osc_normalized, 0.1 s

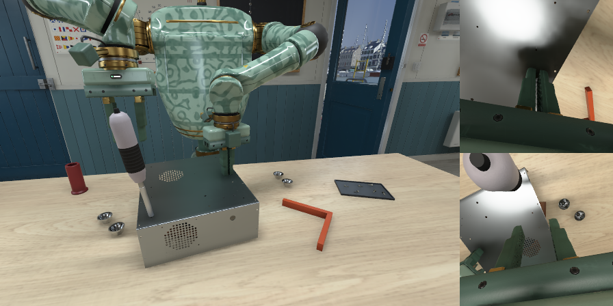R 553 -169 252, 9 1 -100, 0 -100 -1, 36. L 461 31 120, 0 0 -100, -32 95 0, 5. Base. Camera 981 -32 364, -93 13 -35, 14 99 -1

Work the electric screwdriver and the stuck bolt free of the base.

[0.006, 0.001, -0.002, 0.000, -0.001, -0.028, 0.35, 0.000, 0.000, 0.000, 0.000, 0.000, 0.000, 0.94, 0.000, 0.000, 0.000]
